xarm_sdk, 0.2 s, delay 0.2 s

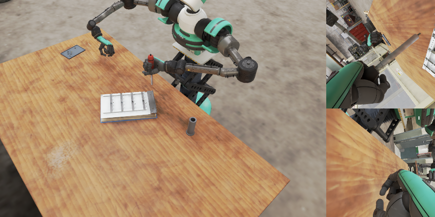R 497 -323 69, 39 39 -83, -70 72 1, 1, tips 18 35 106, 18 59 108, 6 43 74, -10 40 66, -21 39 60. L 522 81 224, 93 -33 -17, 36 92 15, 0, tips 35 -64 103, 20 -38 68, 5 -36 68, -9 -33 63, -22 -31 61. Base. Camera 1183 938 1115, -48 -48 -74, -75 66 6
right.set_servo_cartesian([497.0, -322.6, 69.0, 179.5, 33.7, -136.2])
right.set_gripper_position(10)
right.move_thumb(17.6, 34.8, 106.2)
right.move_index(18.4, 58.7, 107.5)
right.move_middle(6.4, 43.1, 73.8)
right.move_ring(-9.6, 39.8, 66.5)
right.move_little(-21.1, 38.7, 59.9)
left.set_servo_cartesian([521.7, 81.1, 224.1, 138.9, 76.8, 118.5])
left.set_gripper_position(0)
left.move_thumb(35.2, -63.9, 102.8)
left.move_index(19.8, -37.8, 67.6)
left.move_middle(5.4, -36.3, 67.7)
left.move_ring(-9.1, -32.5, 63.4)
left.move_little(-21.9, -30.9, 60.9)
base.move(0.0, 0.0, 0.0)

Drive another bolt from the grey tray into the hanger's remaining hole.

right.set_servo_cartesian([495.3, -323.6, 74.0, 179.4, 33.9, -136.1])
right.set_gripper_position(11)
right.move_thumb(17.8, 35.3, 106.3)
right.move_index(18.3, 58.7, 107.5)
right.move_middle(6.3, 43.1, 73.9)
right.move_little(-21.0, 38.7, 59.8)
left.set_servo_cartesian([518.2, 87.3, 192.6, 125.2, 78.8, 103.4])
left.move_thumb(34.7, -65.3, 102.1)
left.move_index(20.4, -46.3, 56.5)
left.move_middle(5.6, -46.2, 59.5)
left.move_ring(-10.6, -41.6, 54.4)
left.move_little(-21.0, -39.8, 47.9)
base.move(0.1, 0.1, 0.0)
